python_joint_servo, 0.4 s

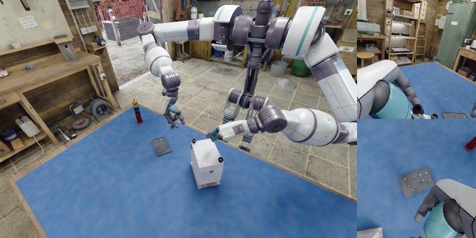R joints 94 69 -110 129 -109 63 -33, 474 -214 207, 1 69 -72, 17 -71 -68, 19, tips 21 31 153, 23 85 155, 9 55 92. L joints 32 47 -38 126 58 -47 46, 527 21 292, -11 -67 -73, -94 31 -14, 7, tips 22 -38 153, 24 -76 155, 9 -56 78. Torso joints 563. Base. Camera 1039 244 843, -60 -49 -64, -60 80 -5
right.servo_j([1.641, 1.199, -1.925, 2.251, -1.908, 1.101, -0.574])
right.gripper.move(0.019)
right.move_thumb(0.021, 0.031, 0.153)
right.move_index(0.023, 0.085, 0.155)
right.move_middle(0.009, 0.055, 0.092)
left.servo_j([0.556, 0.822, -0.657, 2.206, 1.010, -0.824, 0.810])
left.gripper.move(0.007)
left.move_thumb(0.022, -0.038, 0.153)
left.move_index(0.024, -0.076, 0.155)
left.move_middle(0.009, -0.056, 0.078)
torso.move(0.563)
base.move(0.000, 0.000, 0.000)

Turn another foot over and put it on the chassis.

right.servo_j([1.608, 1.188, -2.024, 2.310, -2.149, 1.336, -0.461])
right.move_thumb(0.021, 0.030, 0.153)
right.move_index(0.023, 0.084, 0.155)
right.move_middle(0.009, 0.055, 0.093)
left.servo_j([0.676, 0.771, -0.777, 2.262, 0.843, -1.109, 0.831])
left.gripper.move(0.000)
left.move_thumb(0.023, -0.049, 0.150)
left.move_index(0.025, -0.066, 0.152)
torso.move(0.564)
